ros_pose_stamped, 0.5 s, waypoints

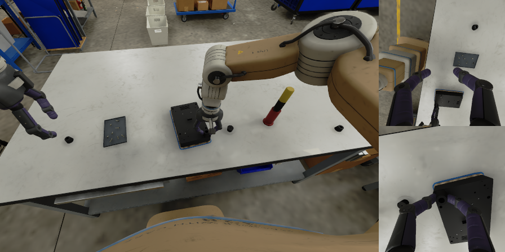R 428 -129 61, 3 0 -100, 16 99 0, 16, tips 0 -17 146, 0 16 146. L 369 292 279, 0 0 -100, 96 29 0, 46, tips 0 32 146, 0 -31 146. Base. Head -8 54. Camera 96 -10 580, 58 -9 -81, -15 -99 0
right_pose: {position: {x: 0.4277, y: -0.1289, z: 0.0614}, orientation: {x: 0.081, y: 0.997, z: -0.001, w: 0.013}}
right_gripper: {position: 0.0160}
right_thumb: {thumb_x: 0.0000, thumb_y: -0.0169, thumb_z: 0.1461}
right_index: {index_x: 0.0000, index_y: 0.0156, index_z: 0.1461}
left_pose: {position: {x: 0.3688, y: 0.2915, z: 0.2789}, orientation: {x: -0.597, y: -0.802, z: 0.001, w: 0.001}}
left_gripper: {position: 0.0460}
left_thumb: {thumb_x: 0.0000, thumb_y: 0.0318, thumb_z: 0.1462}
left_index: {index_x: 0.0000, index_y: -0.0308, index_z: 0.1463}
base: {forward: 0.0000, left: 0.0000, turn_left: 0.000}
head: {pan: -0.147, tilt: 0.940}

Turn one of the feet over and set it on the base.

right_pose: {position: {x: 0.4265, y: -0.1301, z: 0.0591}, orientation: {x: 0.079, y: 0.997, z: -0.001, w: 0.013}}
right_gripper: {position: 0.0014}
right_thumb: {thumb_x: 0.0000, thumb_y: -0.0130, thumb_z: 0.1449}
right_index: {index_x: 0.0000, index_y: 0.0098, index_z: 0.1441}
left_pose: {position: {x: 0.3687, y: 0.2917, z: 0.2789}, orientation: {x: -0.597, y: -0.802, z: 0.001, w: 0.001}}
left_thumb: {thumb_x: 0.0000, thumb_y: 0.0318, thumb_z: 0.1463}
left_index: {index_x: 0.0000, index_y: -0.0309, index_z: 0.1462}
base: {forward: 0.0002, left: 0.0002, turn_left: 0.000}
